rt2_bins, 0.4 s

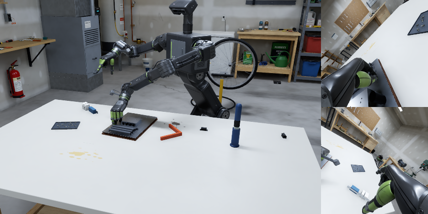R 520 -240 1018, 33 9 -94, 91 24 34, 72, tips 15 -12 123, 15 106 123, 6 43 75, -10 40 66, -21 39 59. L 611 92 789, 15 18 -97, -82 -52 -22, 0, tips 16 -53 122, 15 -63 124, 7 -45 65, -10 -43 57, -22 -41 52. Base. Camera 1229 1495 1476, -52 -78 -36, -83 55 0

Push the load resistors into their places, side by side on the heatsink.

0 128 128 128 128 128 128 63 128 128 128 128 128 128 128 128 128 128 128 128 128 128 128 127 127 129 128 128 128 255 128 126 128 129 131 128 128 128 128 128 128 128 128 127 127 128 128 128
